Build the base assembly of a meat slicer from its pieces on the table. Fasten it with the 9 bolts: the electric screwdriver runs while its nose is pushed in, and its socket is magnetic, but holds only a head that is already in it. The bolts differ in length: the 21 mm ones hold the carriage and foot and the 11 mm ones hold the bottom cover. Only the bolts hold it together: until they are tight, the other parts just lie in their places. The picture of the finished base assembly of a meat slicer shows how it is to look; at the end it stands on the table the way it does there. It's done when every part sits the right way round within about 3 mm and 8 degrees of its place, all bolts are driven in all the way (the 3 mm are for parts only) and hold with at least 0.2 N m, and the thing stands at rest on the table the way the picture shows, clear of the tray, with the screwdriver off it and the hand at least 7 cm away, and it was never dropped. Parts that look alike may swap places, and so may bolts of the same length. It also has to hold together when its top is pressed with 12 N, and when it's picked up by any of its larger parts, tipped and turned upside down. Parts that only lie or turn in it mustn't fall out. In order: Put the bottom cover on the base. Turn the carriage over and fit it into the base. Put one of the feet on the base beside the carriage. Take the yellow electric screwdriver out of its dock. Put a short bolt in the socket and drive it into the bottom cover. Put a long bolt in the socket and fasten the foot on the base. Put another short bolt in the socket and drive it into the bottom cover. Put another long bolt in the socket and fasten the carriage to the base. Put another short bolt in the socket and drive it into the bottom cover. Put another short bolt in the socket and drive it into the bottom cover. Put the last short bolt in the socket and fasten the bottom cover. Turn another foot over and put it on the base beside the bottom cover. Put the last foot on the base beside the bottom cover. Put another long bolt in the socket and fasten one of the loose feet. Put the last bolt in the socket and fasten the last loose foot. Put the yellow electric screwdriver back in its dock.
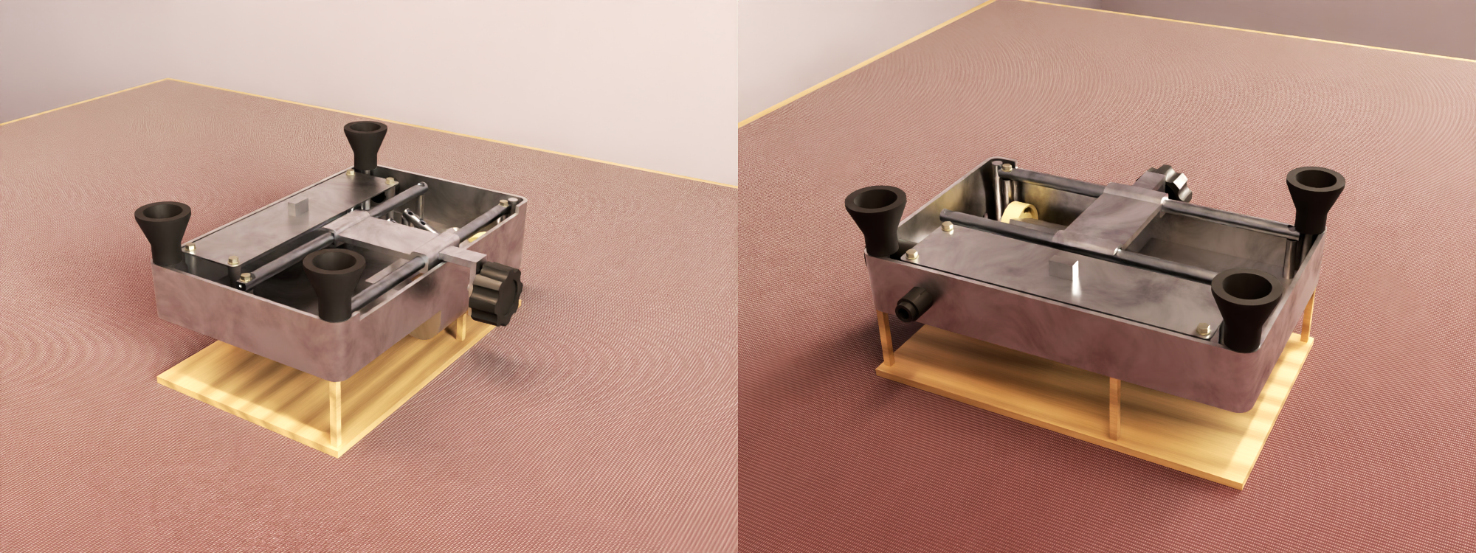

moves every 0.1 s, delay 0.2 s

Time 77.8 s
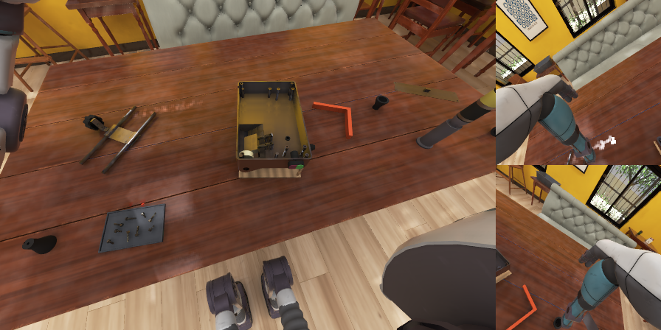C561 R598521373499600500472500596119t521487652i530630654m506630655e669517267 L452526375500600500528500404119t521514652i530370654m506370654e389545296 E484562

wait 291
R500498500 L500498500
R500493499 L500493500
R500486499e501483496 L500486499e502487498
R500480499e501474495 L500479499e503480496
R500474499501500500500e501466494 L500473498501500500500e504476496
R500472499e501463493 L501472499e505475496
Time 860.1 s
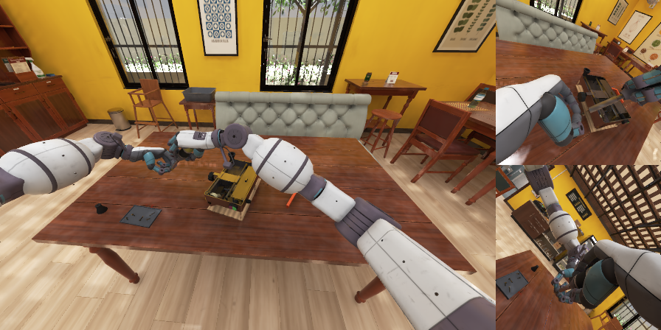C538 R436589377440573533420441487022t521531652i533575654m509573654e580600310 L416616385568560458459483410000t524451633i528434635m509445583e349562275 E500538

hold
hold
hold
hold
hold
hold
hold
hold
hold
hold
hold
Lt501498500
hold
hold
hold
hold
hold
hold
Rt503521494
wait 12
Rt502521494
hold
hold
hold
hold
R501501499501500501500
R503505497503500503500i498488495
R505509496505500506500
R506510495507500507500e506522484
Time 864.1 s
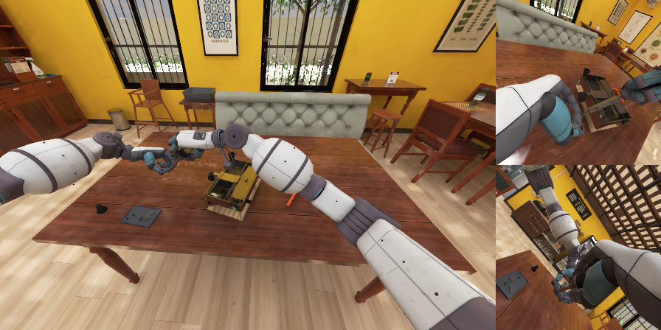C538 R436589377440572534421440486022t522531652i533575654m509573654e580602308 L416616385568560458459483410000t525451633i528434635m509445583e350562275 E500538

R506512495507499508500
R505512496506499507500
R503511497505500506500
R500506499503500503500 L499499500
R498504500
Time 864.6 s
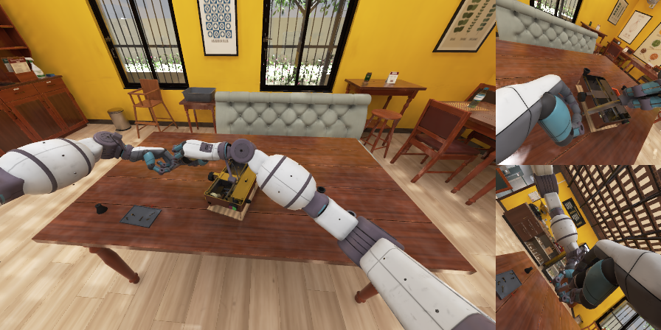C538 R438595375431560541429433479022t522531652i533575654m509573654e582614299 L416616385568560458459483410000t525451633i528434635m509445583e349562275 E500538

R497500501501499500500
R497501501
R498499501501499499500
R499497501501499498500
R498496501501498497500
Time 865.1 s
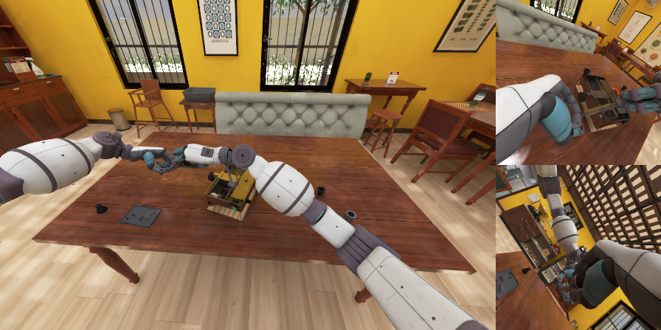C538 R437597376429557542431432476022t522531652i533575654m509573654e580616299 L415616385568560458459483410000t525451633i528434635m509445583e349562275 E500538

R496495502501496494500e499483514
R493493503502494489500
R493492504502493487500
R495493503502493490500
R498496501499497494500
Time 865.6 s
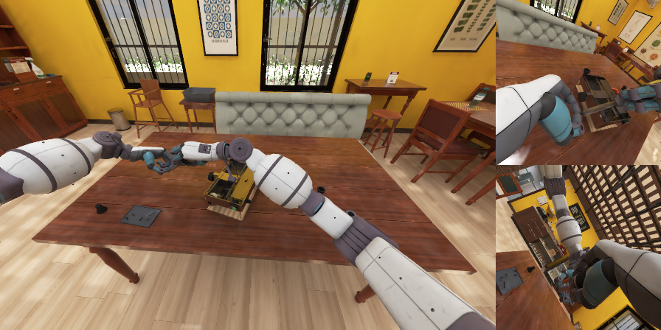C538 R436595376432562540427439471022t522531652i533575654m509573654e579609304 L415616385568560457459483410000t525451633i528434635m509445583e349562275 E500538

R500498500494505500500
R501498500493507502500
R502499499497503501500
R502498499501498499500
R501499499502498499500
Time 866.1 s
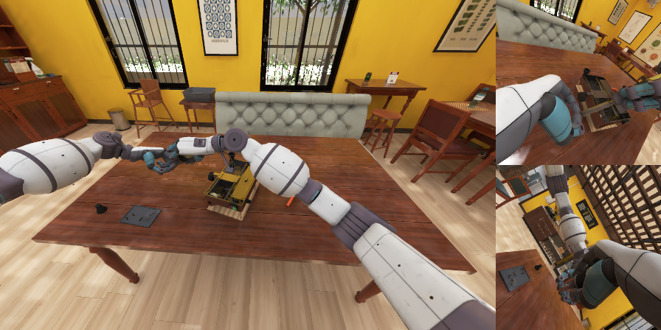C538 R434594377437569536422443473022t522531652i533575654m509573654e578603308 L415616385568560457459483410000t525452633i528434635m509445583e349562275 E500538

hold
hold
Lt500497499
hold
hold
hold
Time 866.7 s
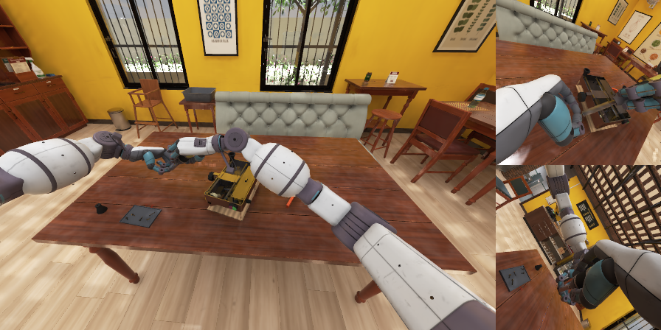C538 R435594377437569537422444471022t522531652i533575654m509573654e578603308 L416616385568560458459483410000t525452633i528434635m509445583e349562275 E500538

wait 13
Li500504498
hold
Rm499494498
hold
hold
hold
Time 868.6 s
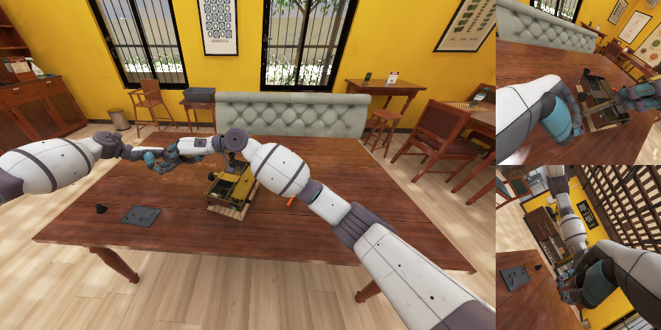C538 R435594377437569537422444471022t522531652i533575654m508573654e578603308 L416616385568560458459483410000t525452634i528434636m509445583e349561275 E500538

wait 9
Ri499488496
hold
hold
Ri497489496
Ri497489496
Lt499498499i501504497
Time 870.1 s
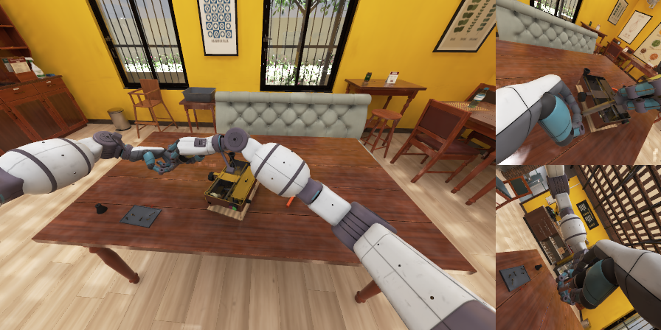C538 R435594377437569537422444471022t522531652i535574654m508573654e578603308 L416616385568560458459483410000t525452634i528434636m509445583e349562275 E500538

hold
R501499500
R500500500 L500501500i500502498
Lt501500500i500501500
R499500500 Li500499500
Lt501501500
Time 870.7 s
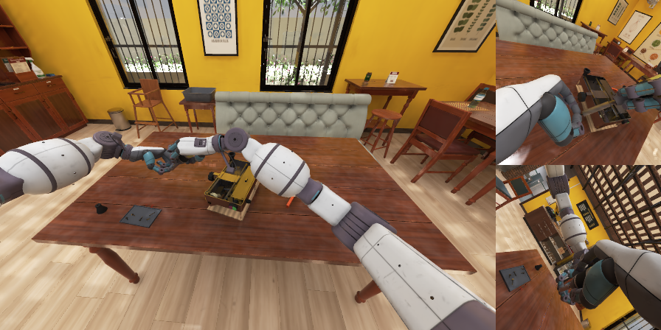C538 R435594377437569536422444471022t522531652i534575654m508573654e577603308 L416616385568560458459483410000t524452633i528434635m509445583e349562275 E500538

L501499499t500502500i500499500
Rt501521494 Li500498500
L500500500t499505500i499494500m500500503
R501498499 L498500501t500508500i499491500m500500506
R503496499 L496501501500501501500t500507500i499492500m500500507
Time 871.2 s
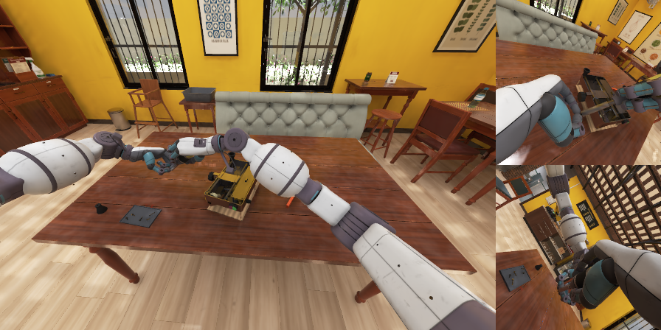C538 R434594377437569536422444471022t522531652i534575654m508573654e577603308 L416616385568560457459483410000t525453633i528433636m509445583e349562275 E500538

R507493498500500499500e508493501 L493501502500502501500t500503500m500500506
R510491497499501497500 L491502503501505501500t499498500i500501500
R513491496497502495500 L489504502502510501500m499500502
R513494496495502491500 L490507500502514502500
R513498498494503488500 L491507499502516503500m500500501
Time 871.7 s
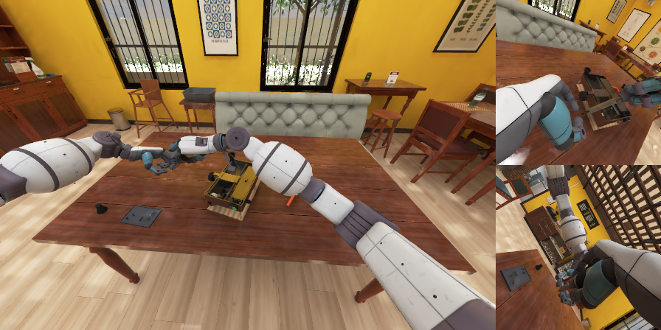C538 R437592377438570537421445472022t521531652i534575654m508573654e580601309 L413617386566561456456483412005t524460634i527424636m509446591e351562277 E500538

R511500499493503485500 L493506498503517503500
R511503499492504484500 L494506497503518503500e520499524
R511502500492505484500 L494507496503518503500
R511504500492505484500e499469513 L494507496503519503500
R510503500492504484500 L493507496503519502500
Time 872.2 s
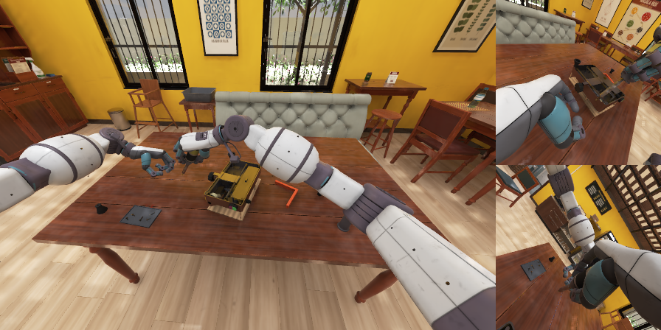C538 R444593375459586530409463483022t521531652i534575654m508573654e584586316 L407621384547566442432485428002t524458634i527426636m509446592e362564290 E500538

R511503500492504484500t502521494 L494506496504518502500
R510504499491505484500 L494507495504518502500
R510503499491505485500 L494506495504519502500
R509504499492504486500i498488496 L494506495504519502500
R508507500493503487500 L494506495504518501500
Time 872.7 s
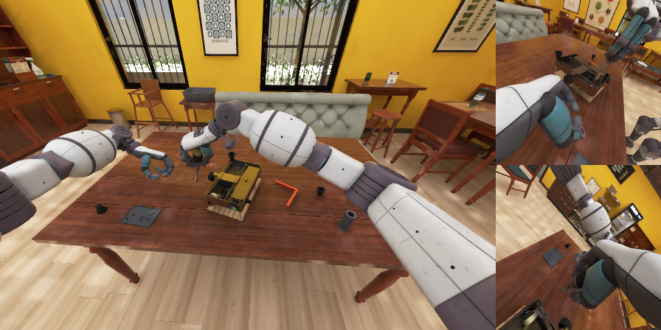C538 R451597375487597519401488495022t521531652i534575654m508573654e580573322 L403625382525572435413487452001t524458634i527426636m509446592e372564299 E500538

R506508500495503490500 L493506495504518501500
R503511499497502494500 L493507495504519501500e516496513
R502511500 L494507494504519501500
R501508500499500499500 L495506494504518500500
R500504500e501499500 L494506494504518500500
